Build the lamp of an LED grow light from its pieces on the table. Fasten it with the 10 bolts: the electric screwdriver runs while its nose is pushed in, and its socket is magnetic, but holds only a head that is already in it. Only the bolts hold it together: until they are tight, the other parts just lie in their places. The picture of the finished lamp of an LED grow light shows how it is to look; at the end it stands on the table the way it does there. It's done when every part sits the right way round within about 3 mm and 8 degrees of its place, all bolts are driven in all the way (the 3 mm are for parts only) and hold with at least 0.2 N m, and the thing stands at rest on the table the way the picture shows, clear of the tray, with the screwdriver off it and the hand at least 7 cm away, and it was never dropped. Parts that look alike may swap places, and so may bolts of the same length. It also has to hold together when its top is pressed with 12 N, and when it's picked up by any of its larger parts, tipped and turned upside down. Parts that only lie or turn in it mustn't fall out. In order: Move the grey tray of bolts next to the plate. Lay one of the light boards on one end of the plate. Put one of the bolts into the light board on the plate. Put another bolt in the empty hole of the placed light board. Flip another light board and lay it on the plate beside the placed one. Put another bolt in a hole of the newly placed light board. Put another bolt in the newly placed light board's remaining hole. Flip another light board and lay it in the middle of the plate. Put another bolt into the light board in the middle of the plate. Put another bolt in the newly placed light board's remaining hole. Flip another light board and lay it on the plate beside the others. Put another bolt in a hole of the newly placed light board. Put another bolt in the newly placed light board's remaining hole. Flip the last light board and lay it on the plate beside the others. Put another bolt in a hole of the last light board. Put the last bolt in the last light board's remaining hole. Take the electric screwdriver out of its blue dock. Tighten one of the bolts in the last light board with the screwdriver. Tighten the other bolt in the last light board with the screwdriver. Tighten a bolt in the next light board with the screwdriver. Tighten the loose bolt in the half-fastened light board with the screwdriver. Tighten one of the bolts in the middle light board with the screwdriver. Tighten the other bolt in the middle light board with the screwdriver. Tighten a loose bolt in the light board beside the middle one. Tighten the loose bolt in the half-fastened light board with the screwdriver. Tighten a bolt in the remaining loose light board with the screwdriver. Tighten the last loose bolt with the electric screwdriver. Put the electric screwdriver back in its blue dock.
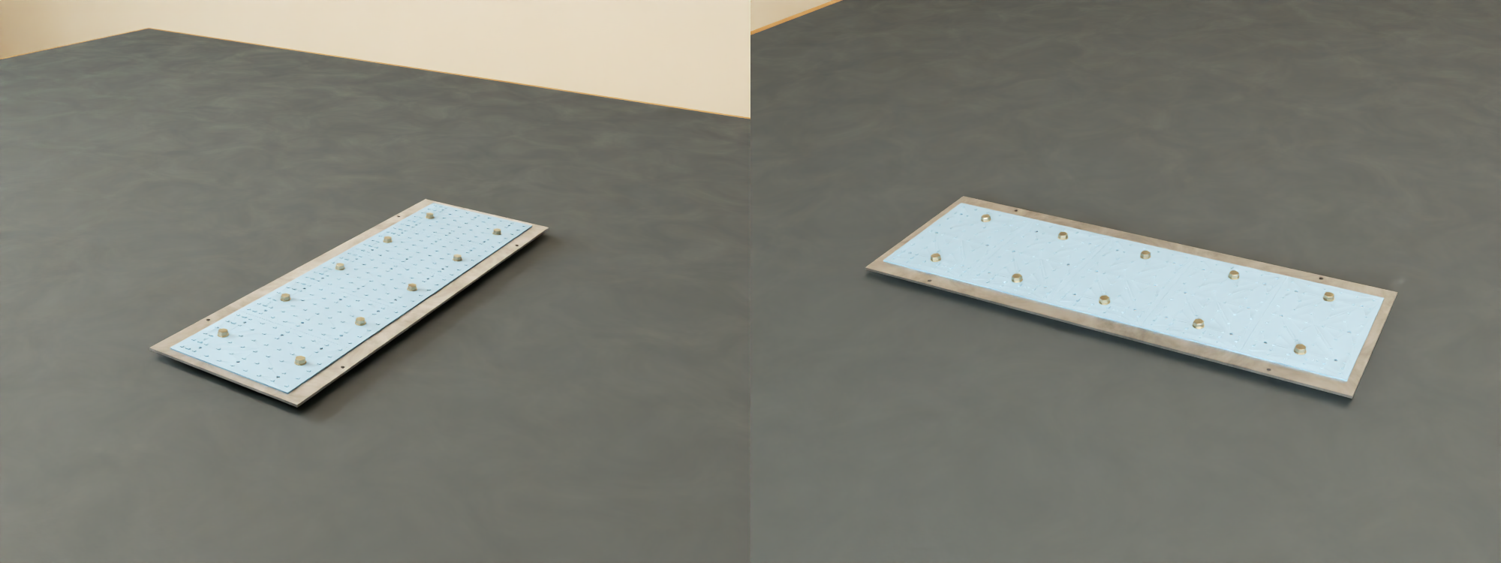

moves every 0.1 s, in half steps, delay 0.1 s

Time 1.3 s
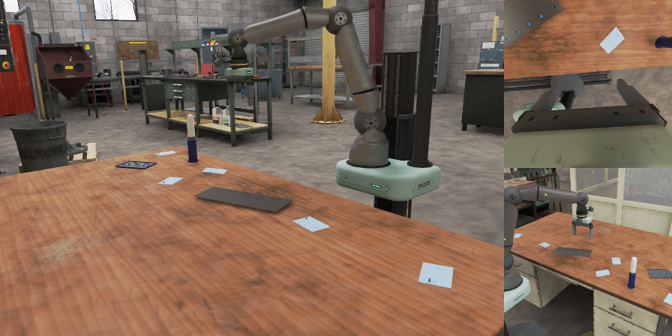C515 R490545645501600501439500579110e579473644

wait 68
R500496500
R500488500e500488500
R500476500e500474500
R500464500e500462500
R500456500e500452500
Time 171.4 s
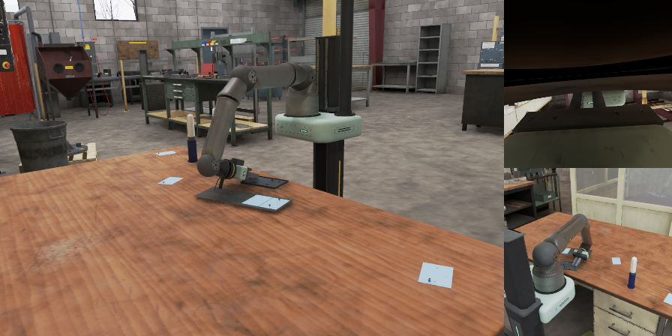C515 R502608624566536566429501571013e493521640

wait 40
R502500501
hold
hold
hold
hold
hold
hold
hold
hold
hold
hold
hold
hold
hold
hold
R501498498
hold
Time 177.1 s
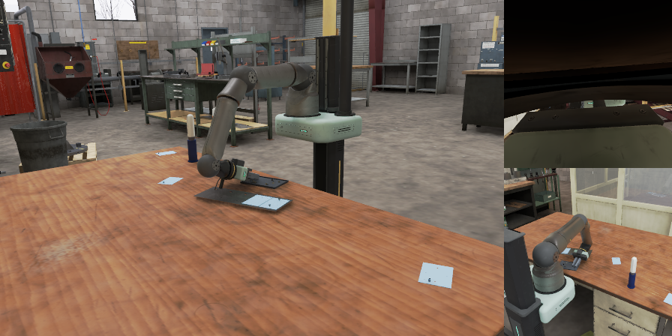C515 R502609624566535566429501571013e493521640

hold
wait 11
R500500500500500500497
hold
R500500500500500500497
hold
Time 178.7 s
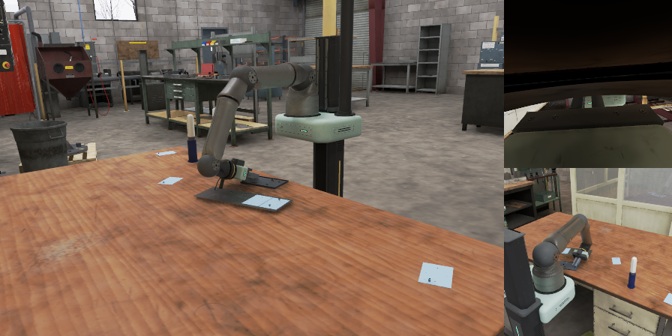C515 R502608624566535566429501571006e493521640

R500500500500500500497
hold
hold
R500500500500500500508
hold
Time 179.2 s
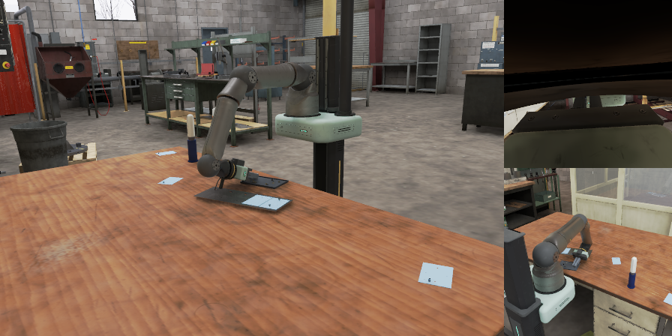C515 R502608624566535566429501571005e493521640

hold
hold
hold
hold
hold
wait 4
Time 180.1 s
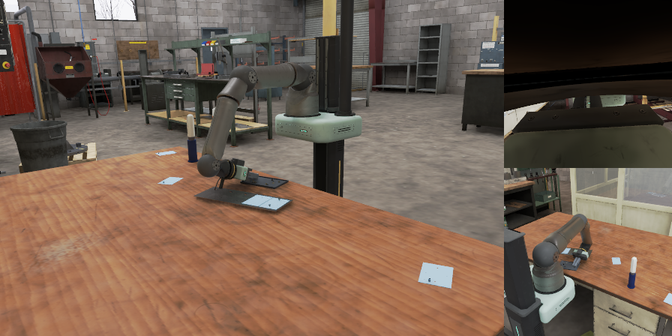C515 R502608624566535566429501571005e493521640

hold
hold
hold
hold
hold
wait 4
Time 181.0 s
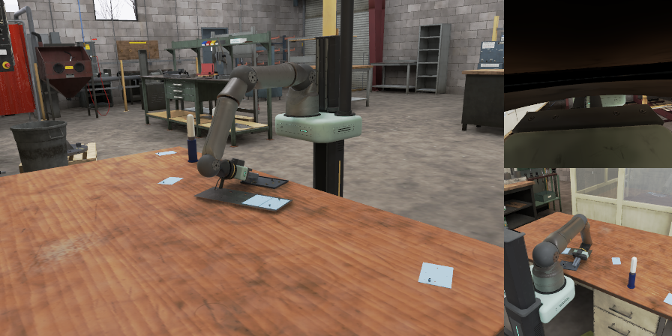C515 R502608624566535566429501571005e493521640

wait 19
R500500500500500500504
R500496500
R500492500
R498484499
R498474499
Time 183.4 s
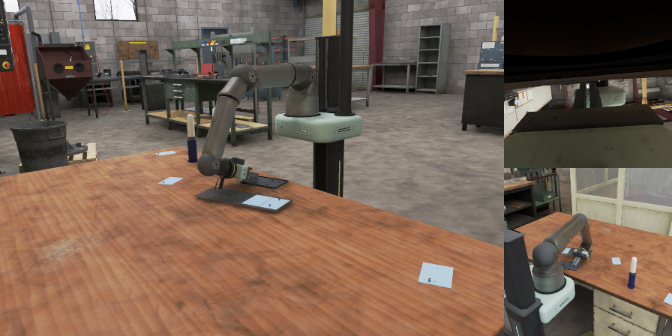C515 R502606624566535566429501570005e493519640

R497462497495496502500
R497458492490492504500
R495468485481482509500
R494482478472474514500
R493490469464466518500
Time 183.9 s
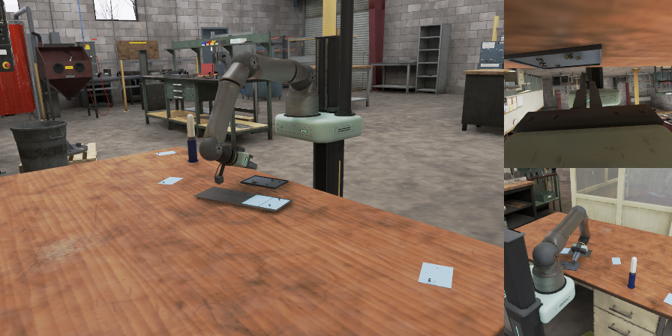C515 R501598621555549568420505560005e496505640

R489496463458458522500
R490500457456456523500
R491500455454458522500e533426509
R491498453453456519500
R490498452455454514500
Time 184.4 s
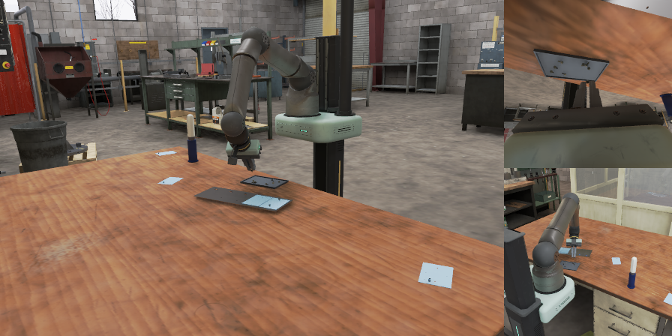C515 R498598610515583553402505520005e506485640

R491498449458452506500
R494498446459450500500
R497496445458448496500
R500496444462448493500
R500496444466446492500
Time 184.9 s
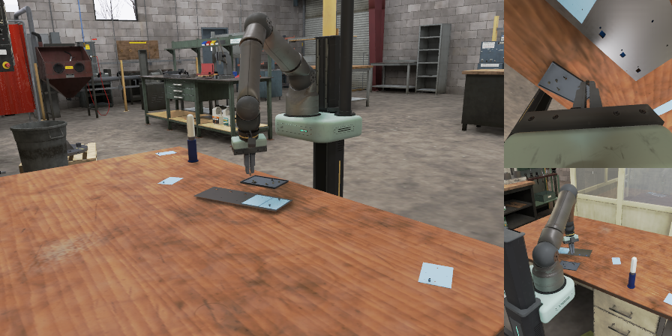C515 R496597594498598519405504469005e507475646

R500496444471442492500
R500496444480440492500
R500498444485438494500
R501500440492436494500
R500502442497436497500
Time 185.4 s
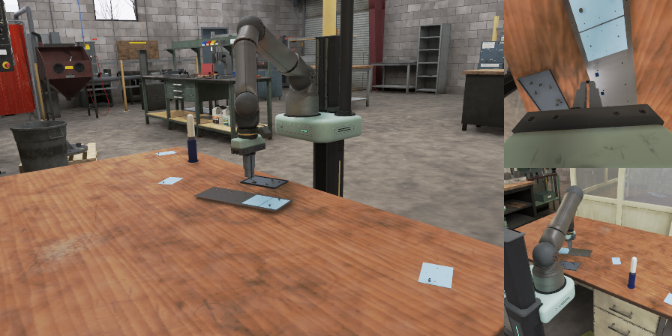C515 R496597578501600501439501421005e500481648

R500504444497434497500
R503504447497434497500
R501506446499434497500
R501510446500434496500
R499512450500438496500
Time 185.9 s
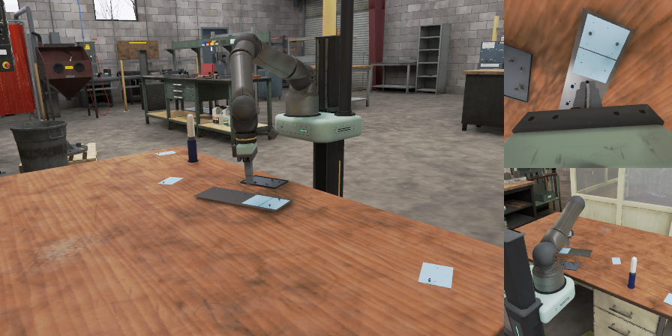C515 R496598562505600501499501400005e497497641

R497512455499446497500
R499518465499458497500
R501522477499472497500
R503526488498486499500
R502526496
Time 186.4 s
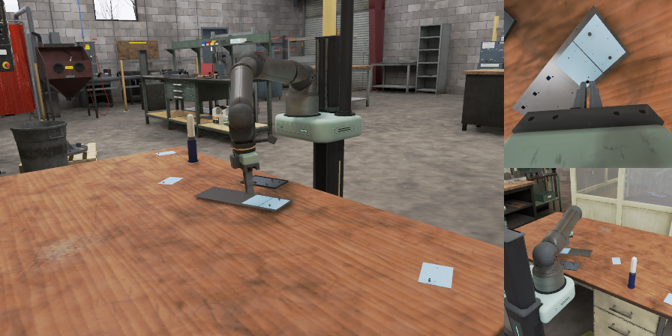C515 R496604554506600503533501406005e500509635

R498518499
R497510501
hold
hold
hold
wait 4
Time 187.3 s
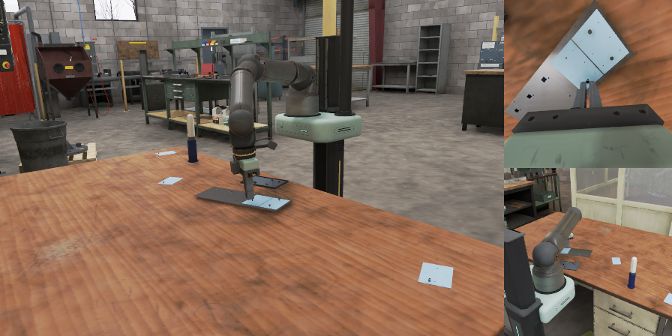C515 R496606554506600502533500405005e500511635

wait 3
R501504498
R501506498
R500508500
R500506500
R500504500
R500504500
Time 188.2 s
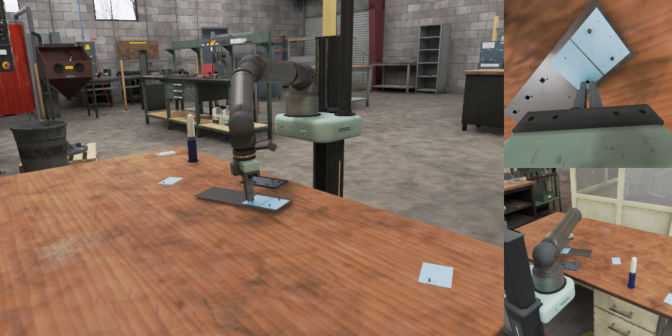C515 R496608554506600502533500405005e500512635

R500504500
R503504499
R503504499
R503504499
hold
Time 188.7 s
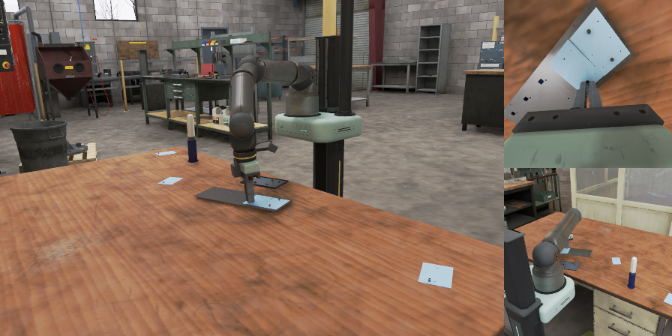C515 R496609554506600503533500406005e501513634

hold
hold
hold
hold
hold
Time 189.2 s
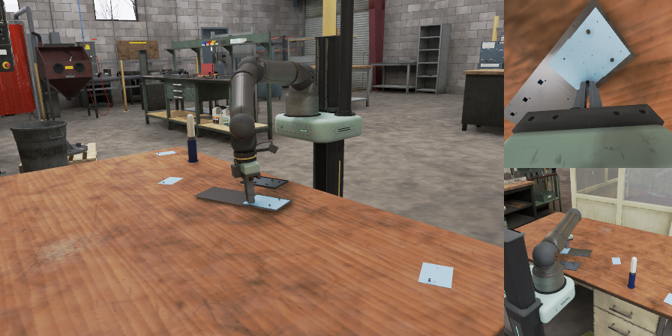C515 R497609554506600502533500405005e501513634

hold
hold
hold
R500502500
hold
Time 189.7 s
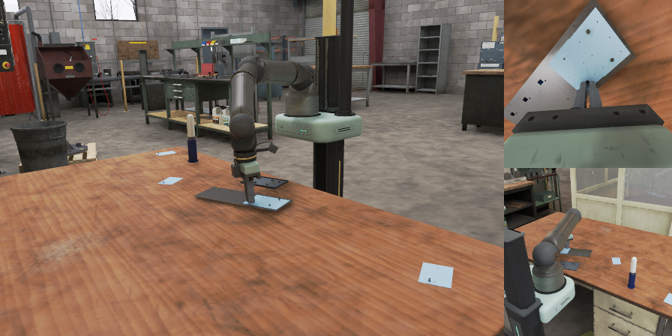C515 R497609553506600502533500405005e501513634

R498504499
R498506499500498500500
R500506500500490500500
R503502499500478500500
R503502499500462500500
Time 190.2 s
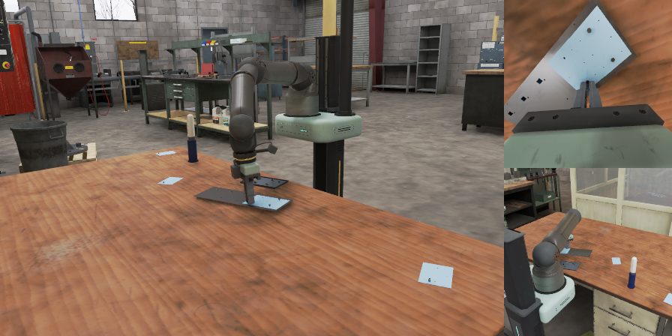C515 R496610553506600503538500408005e501514634

R503502499500448500500e501518498
R501504498500442500500
R501504498502442501500
R501502498502452501500
R501502498500466500500
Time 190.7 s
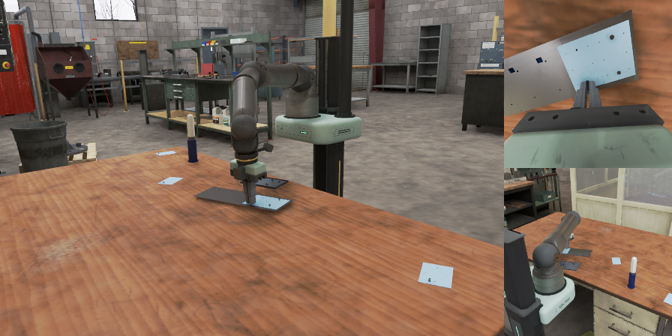C515 R497610552504600506578501437005e503518633

R501502498498490499500
R498502499500516500500
R497502501500538500500
R497502503499552502500
R497502503499558502500
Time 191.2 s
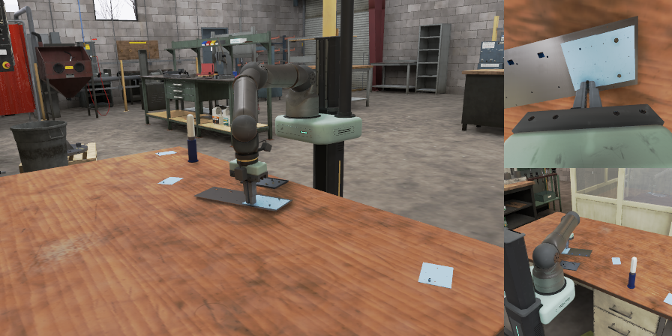C515 R497610553505600505571500430005e502517633

R497504503500558500500
R497504503501558498500
R498504504500560500500
R498504504500560500500e490486509
R500504504500558500500
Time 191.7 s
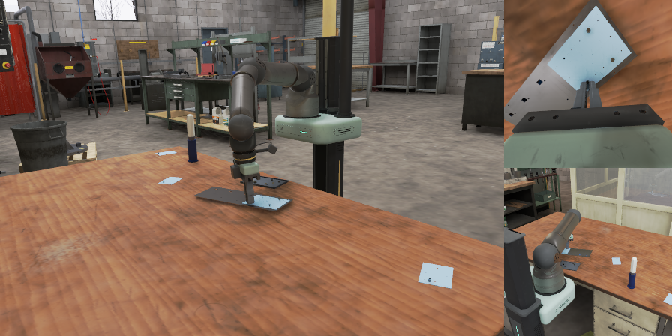C515 R496610554507600501522500402005e500513635

R500502504500558500500
R500502506500558500500
R500502504501558498500
R501502503503558499500
R501502503502558501500
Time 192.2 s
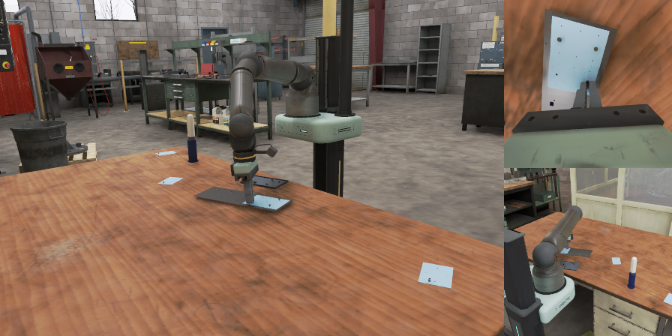C515 R496610555507600497466500406005e500507636

R503502503500558500500
R503502503500558500500
R504502502501558498500
R504502502501558498500
R504502502500558500500
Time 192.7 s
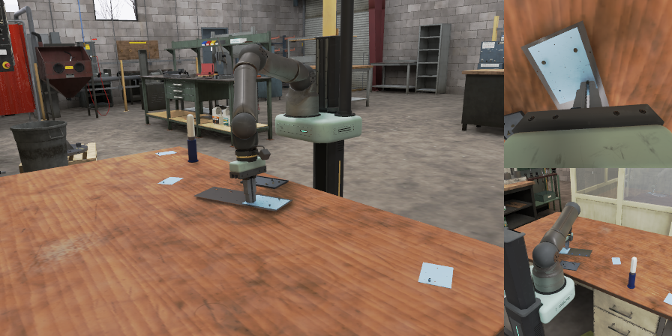C515 R497610556504600494421500439005e503501635

R504502502500558500500e512486496
R504502502501556498500
R504504500501556498500
R504504500500558500500
R504504500500548500500
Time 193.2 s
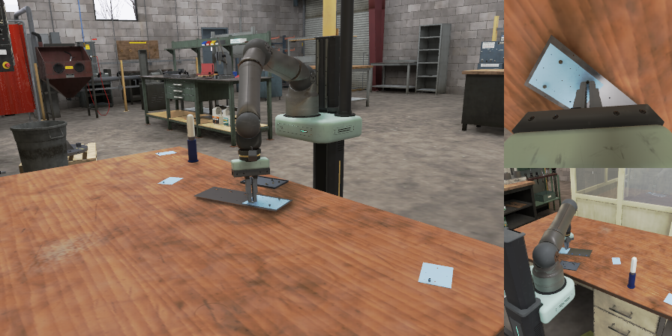C515 R498610556501600492400500491005e509497633

R504504502500534500500
R502502501500520500500
R502500501
hold
hold
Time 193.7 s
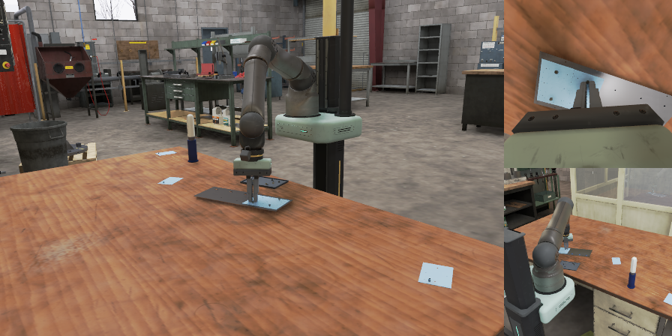C515 R499610556498600492401499514005e511496633

hold
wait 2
R502498501501500498515
R502498501501500498508
hold
hold
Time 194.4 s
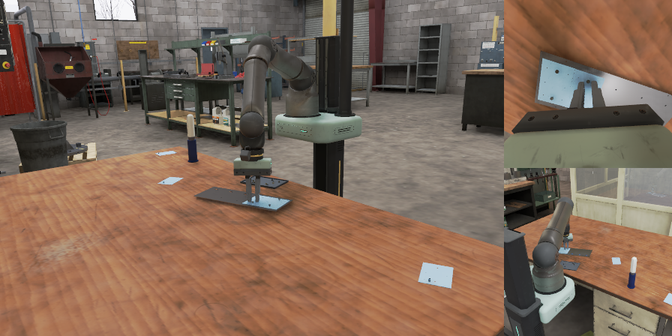C515 R499610556499600492401500514013e511496633

hold
R498496499
R498490499
R498480499
R500476500
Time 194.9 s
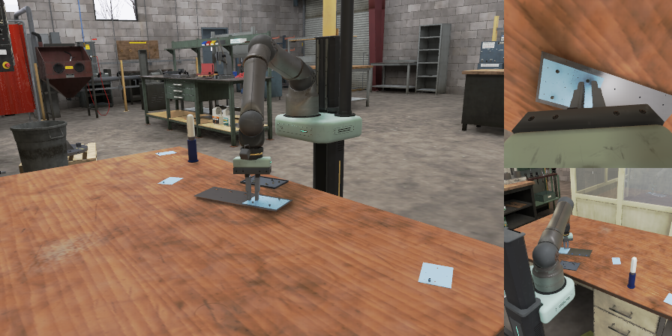C515 R499607556499600492401500514013e511494633

R500480500
R500486500
hold
hold
hold
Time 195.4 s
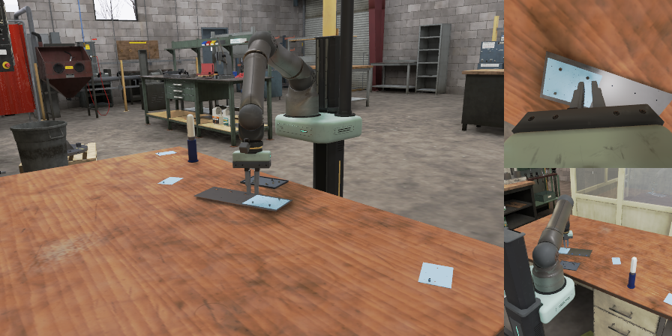C515 R499604556499600492401500514013e511492634

R500500500
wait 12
R499492502
R500482504502498501500
R506476516512498498500
R514476530523498497500
R521476548535498495500
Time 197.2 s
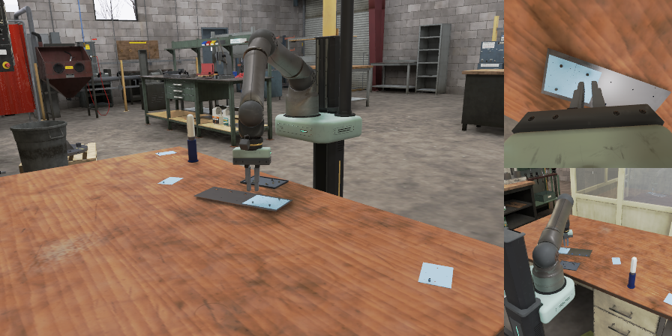C515 R500600559500600499401500513013e512490634

R524478566547498496500
R526482582556496495500
R529488592561494493500
R532498596564496492500
R535504593566496493500
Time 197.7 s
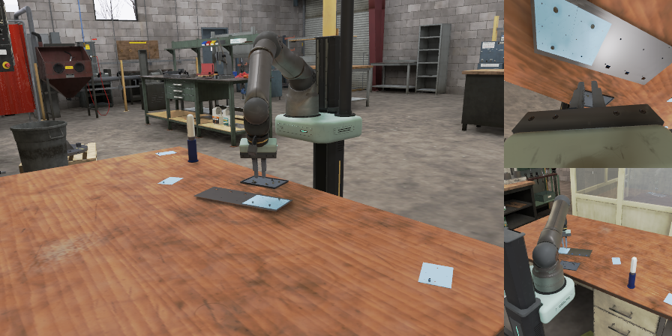C515 R507595580504589546400500509013e517496629

R532508589565496495500
R528510583562496496500
R526516574556496495500
R521524563547496496500
R516528546536496498500
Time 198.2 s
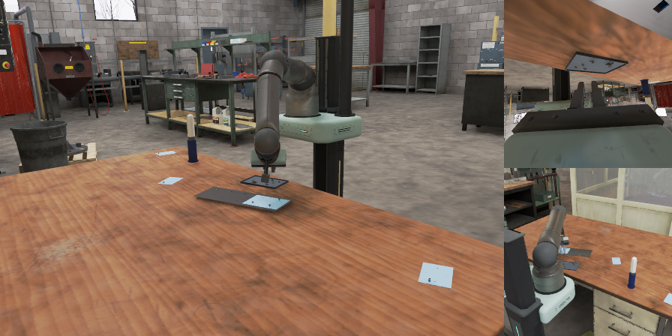C515 R515597603505551586400501506013e522514623

R510532528522498498500
R505530513
R502526505
R499518502502500501500
R500512500
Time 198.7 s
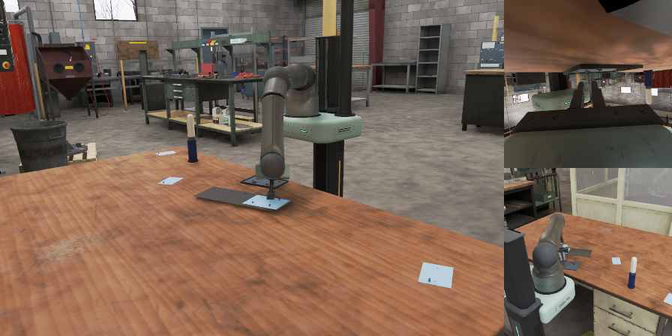C515 R517605608505538592400501505013e523524622

R500508500
R500502500
hold
hold
hold
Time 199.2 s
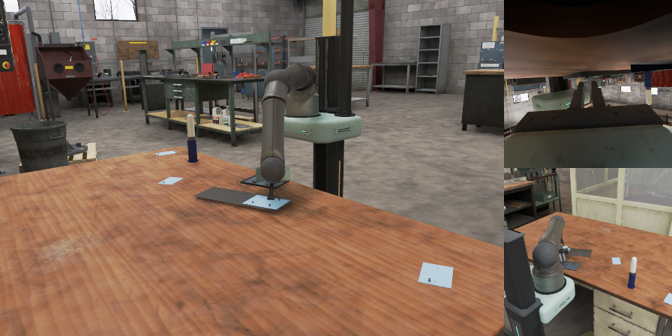C515 R517606608505537593400501505013e524525622

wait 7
R499504502
R499506502
R501510503498500499500
R501510503
R500508500
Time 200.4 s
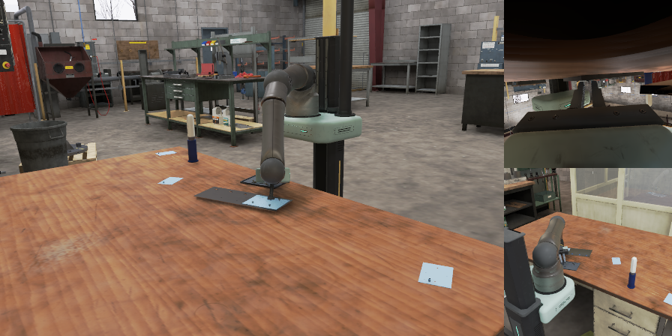C515 R517608609505538592400501505013e523526622

R498506499
hold
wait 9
R501500498
hold
R503500499
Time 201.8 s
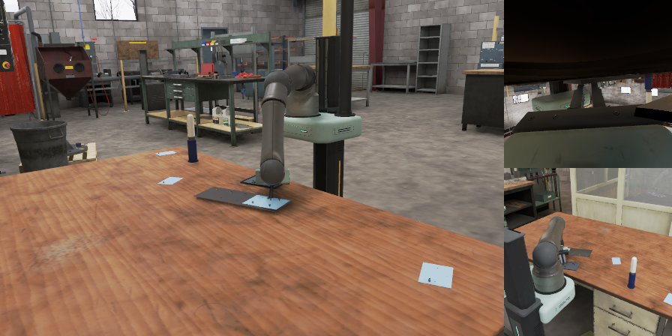C515 R517608608505538592400501505013e523527622

hold
hold
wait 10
R498502499
hold
hold
